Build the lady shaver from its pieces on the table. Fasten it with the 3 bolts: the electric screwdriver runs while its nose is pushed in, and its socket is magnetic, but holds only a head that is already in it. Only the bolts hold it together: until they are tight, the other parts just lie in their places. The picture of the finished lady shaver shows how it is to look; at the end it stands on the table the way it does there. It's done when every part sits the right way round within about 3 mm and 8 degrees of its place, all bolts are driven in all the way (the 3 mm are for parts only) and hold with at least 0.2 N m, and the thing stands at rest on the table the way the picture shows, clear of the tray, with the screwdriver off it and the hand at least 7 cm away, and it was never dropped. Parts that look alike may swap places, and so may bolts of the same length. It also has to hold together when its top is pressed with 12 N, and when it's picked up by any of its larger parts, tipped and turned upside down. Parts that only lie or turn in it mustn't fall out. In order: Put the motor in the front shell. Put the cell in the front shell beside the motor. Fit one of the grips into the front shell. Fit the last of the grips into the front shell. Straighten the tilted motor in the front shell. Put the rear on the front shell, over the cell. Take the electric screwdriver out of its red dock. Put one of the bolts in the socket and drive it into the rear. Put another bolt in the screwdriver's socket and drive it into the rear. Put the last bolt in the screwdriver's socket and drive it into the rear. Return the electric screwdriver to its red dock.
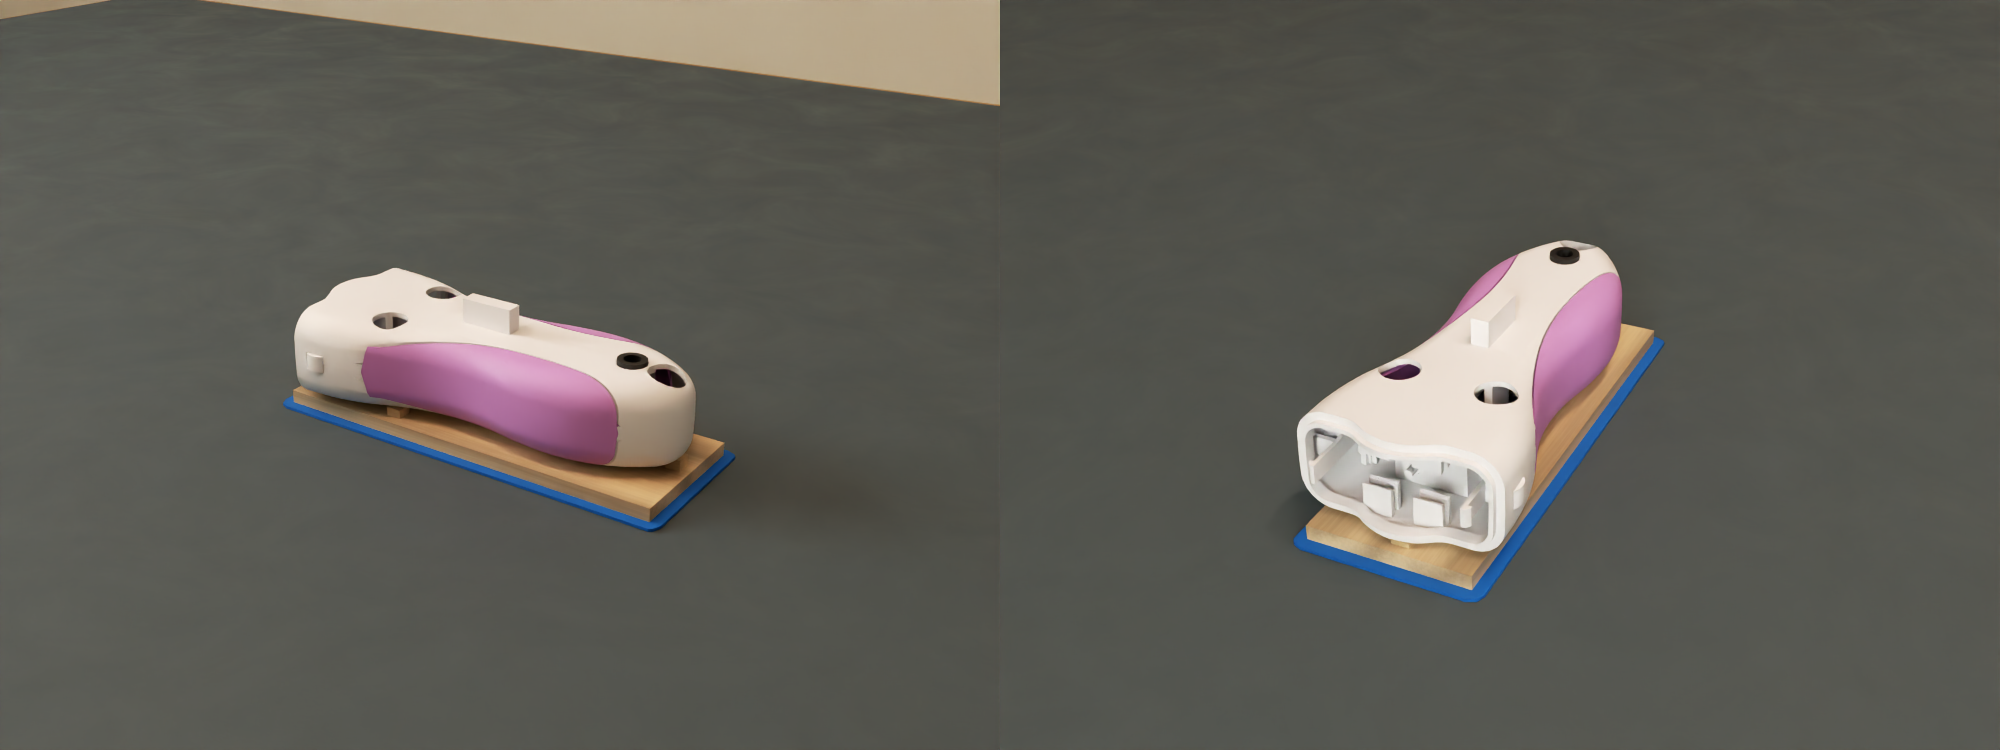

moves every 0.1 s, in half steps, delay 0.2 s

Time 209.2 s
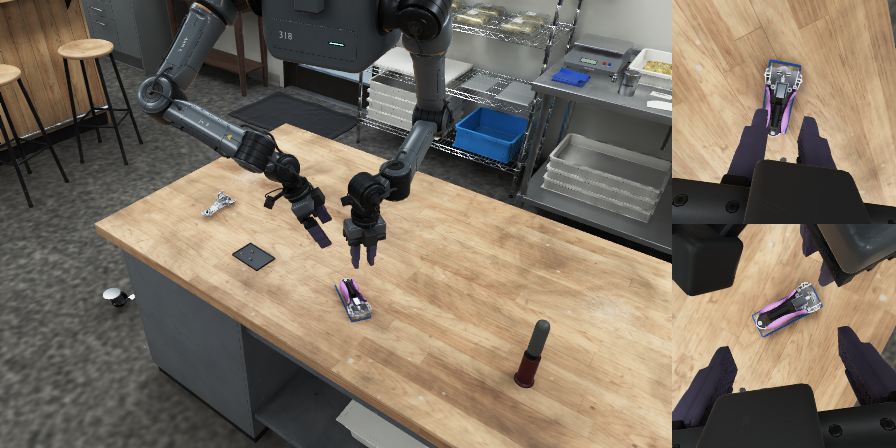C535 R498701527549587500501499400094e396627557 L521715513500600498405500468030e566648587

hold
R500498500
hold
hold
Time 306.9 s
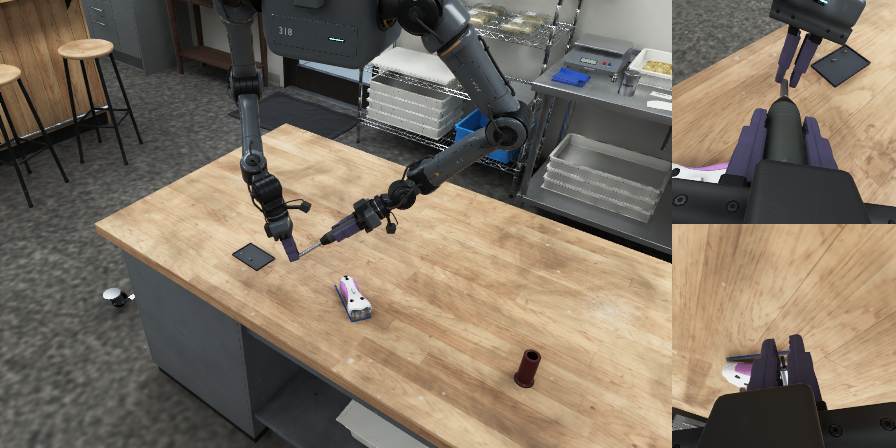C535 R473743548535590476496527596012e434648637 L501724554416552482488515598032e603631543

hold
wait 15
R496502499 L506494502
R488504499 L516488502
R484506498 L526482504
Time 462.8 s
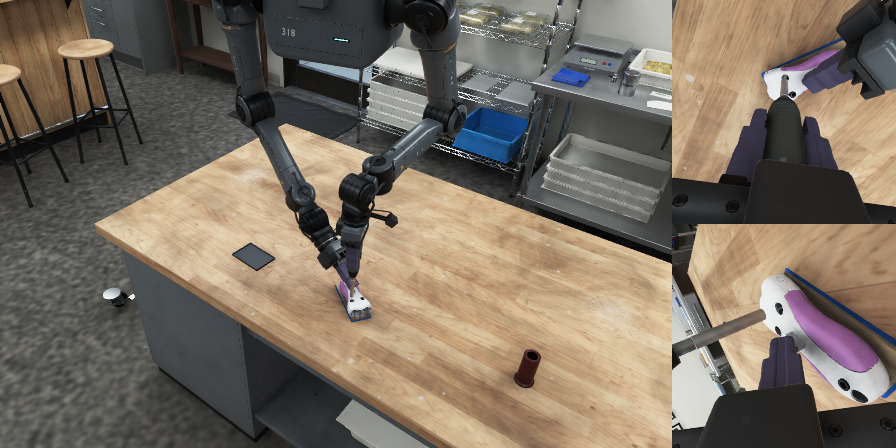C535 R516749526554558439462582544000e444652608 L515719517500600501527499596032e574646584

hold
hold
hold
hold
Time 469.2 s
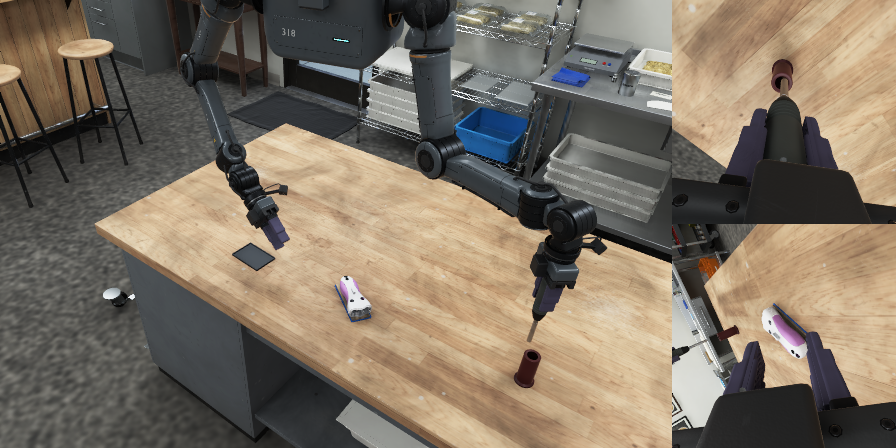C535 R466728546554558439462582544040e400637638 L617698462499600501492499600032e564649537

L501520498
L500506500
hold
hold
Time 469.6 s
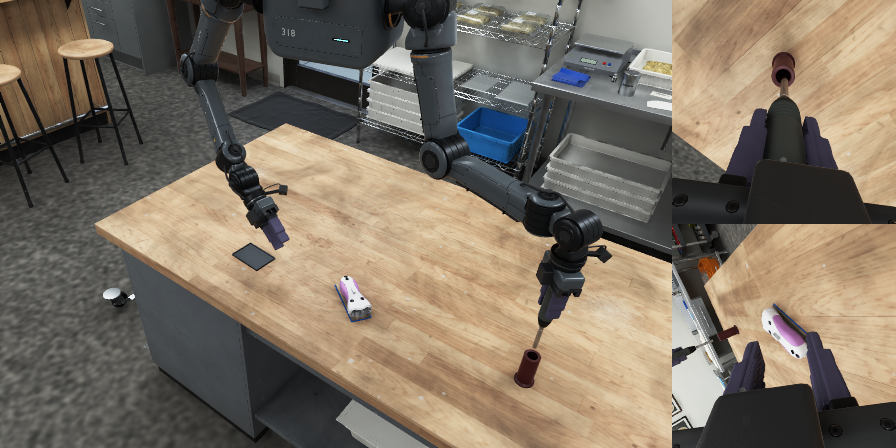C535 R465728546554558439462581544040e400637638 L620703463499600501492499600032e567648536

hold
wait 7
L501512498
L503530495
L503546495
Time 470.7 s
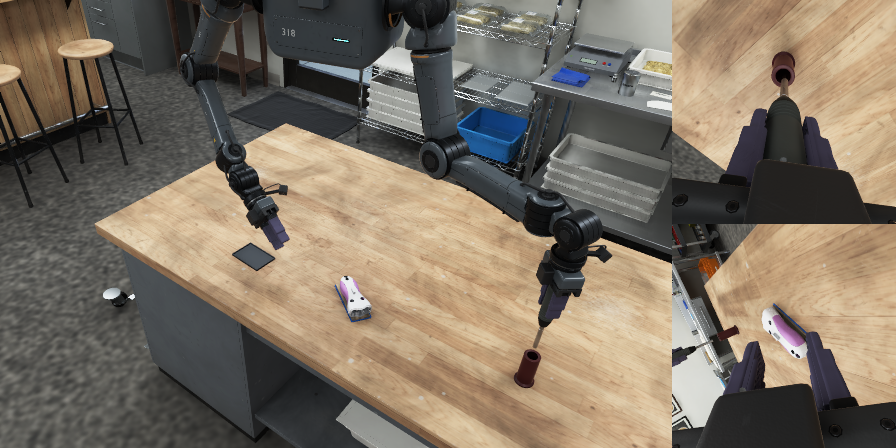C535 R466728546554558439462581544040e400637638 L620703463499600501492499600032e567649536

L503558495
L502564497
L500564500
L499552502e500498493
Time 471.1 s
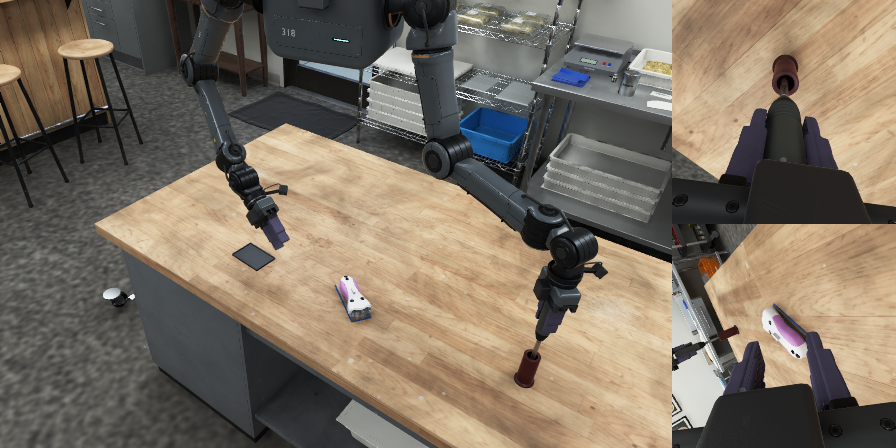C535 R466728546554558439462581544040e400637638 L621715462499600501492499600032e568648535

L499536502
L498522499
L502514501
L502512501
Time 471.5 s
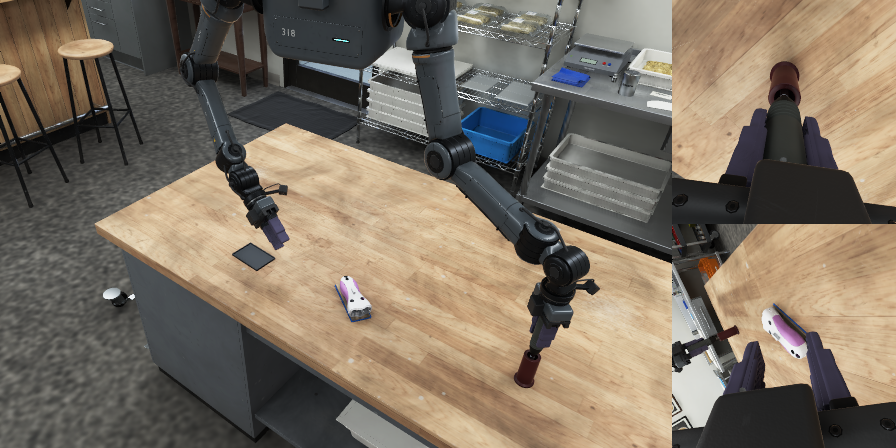C535 R465728546554558439462581544040e400637638 L620726462499600501492499600032e569647533

L499514502
L497512500
L498512499
L501508498
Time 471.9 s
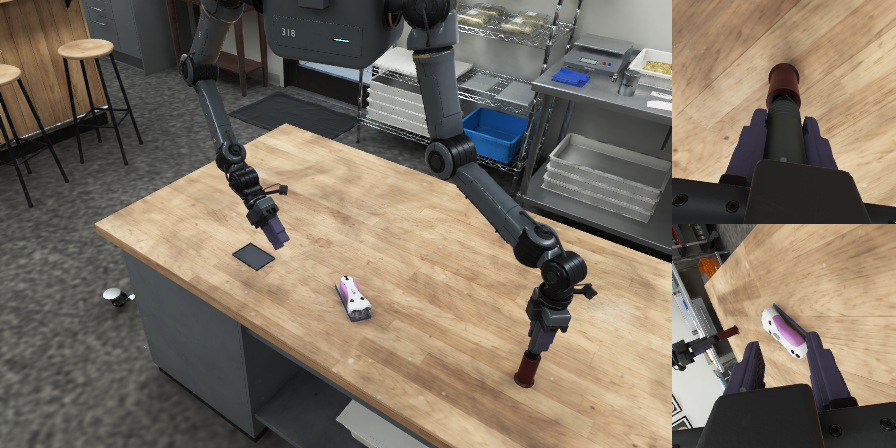C535 R466728546554558439462581544040e400637638 L620729463499600501492499600032e570647533

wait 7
L500500500500500500524
hold
hold
hold
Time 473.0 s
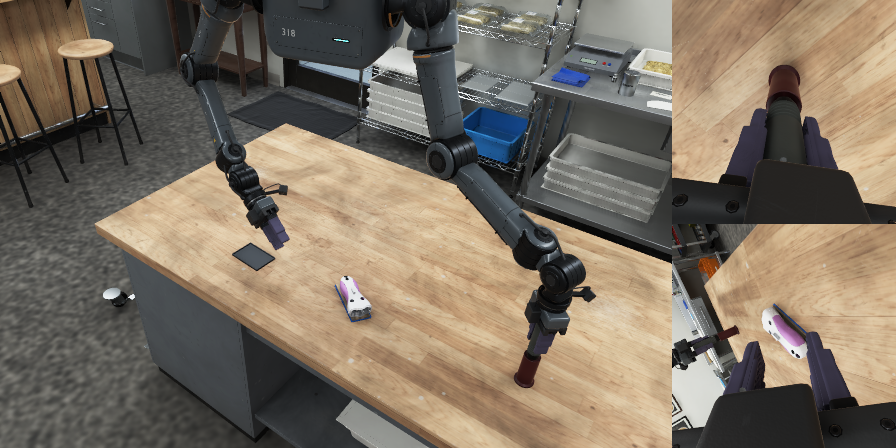C535 R466728546554558439462581544040e400637638 L620731462499600501492499600032e570647532

hold
hold
L500492500
L498474499
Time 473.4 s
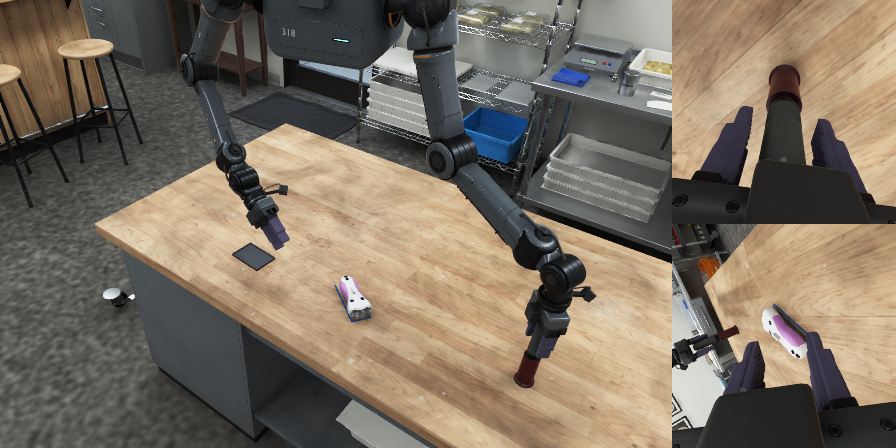C535 R466728546554558439462581544040e400637638 L620731462499600501492499600056e570647532

L500458497
L501446498
L501438498
L500434500
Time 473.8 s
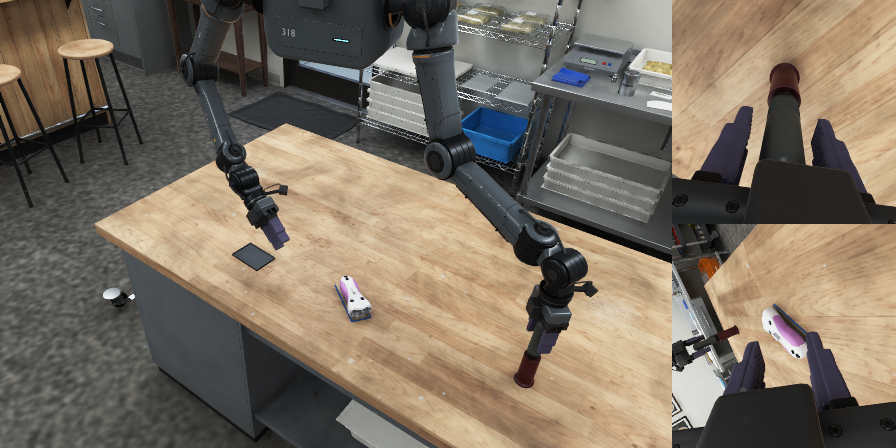C535 R466728546554558439462581544040e400637638 L620726462499600501492499600056e569647534

L500436500
L498440499
L500450497
L501466498
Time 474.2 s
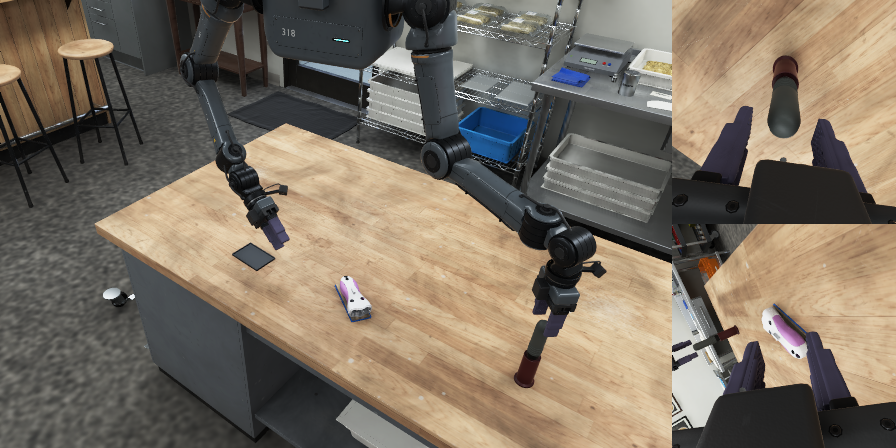C535 R466728546554558439462581544040e400637638 L620711462499600500492500600056e567648535

L500480500
hold
L500500500
hold
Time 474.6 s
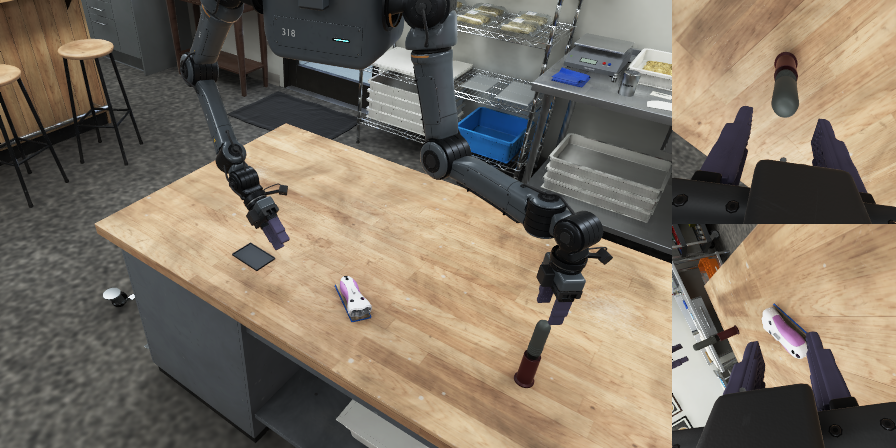C535 R466728546554558439462582544040e400637638 L620703462499600501492499600056e567648535

hold
hold
hold
hold
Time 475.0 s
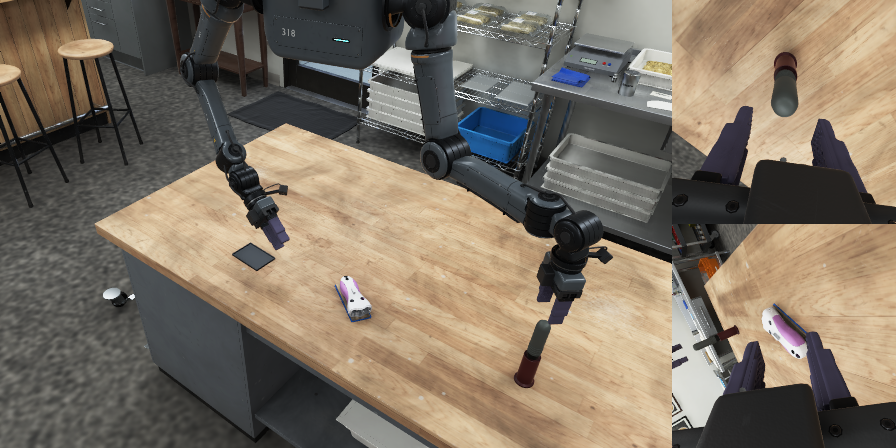C535 R466728546554558439462582544040e400637638 L620703462499600501492499600056e567648535

hold
hold
hold
hold
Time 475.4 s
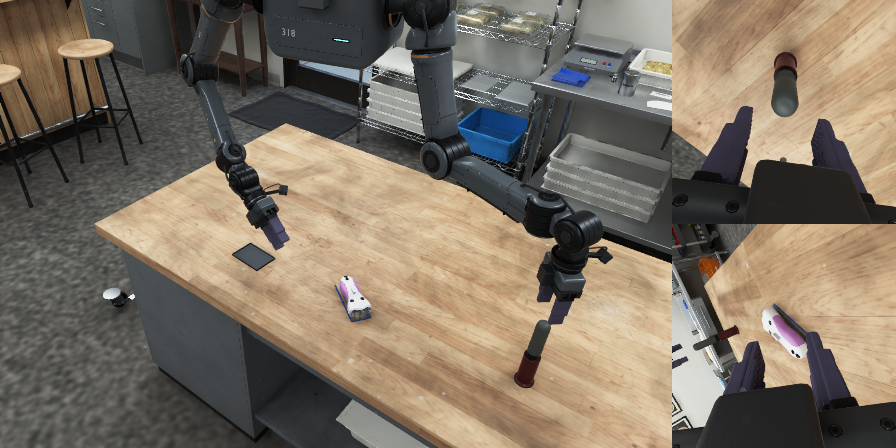C535 R466728546554558439462581544040e400637638 L620703462499600501492499600056e567648535

done
